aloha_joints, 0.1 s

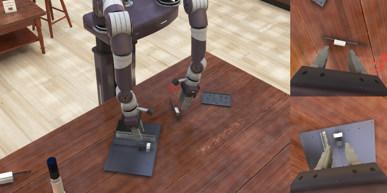R joints 28 64 16 95 96 14 17, 425 -322 98, 20 17 -97, 64 -77 0, 38. L joints -22 61 40 68 50 20 34, 379 -5 58, -12 -22 -97, -87 49 0, 56. Torso joints 859. Base. Camera 1261 -1045 1218, -57 52 -64, 67 75 1
[-0.393, 1.067, 0.698, 1.188, 0.880, 0.341, 0.590, 0.59, 0.487, 1.123, 0.287, 1.654, 1.673, 0.246, 0.302, 0.41, 0.859, 0.000, 0.000, 0.000]

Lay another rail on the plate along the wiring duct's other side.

[-0.397, 1.080, 0.696, 1.177, 0.881, 0.340, 0.589, 0.59, 0.487, 1.123, 0.287, 1.654, 1.672, 0.246, 0.302, 0.41, 0.859, 0.000, 0.000, 0.000]
